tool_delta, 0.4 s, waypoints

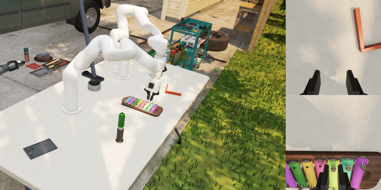R 171 943 1639, -10 98 -16, 90 2 -43, 15. L 225 860 1884, 0 100 0, 91 0 -42, 45. Camera 1010, 6 49 87, 99 -12 0

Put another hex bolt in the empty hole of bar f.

R360471525503524534500 L500500500500500500500
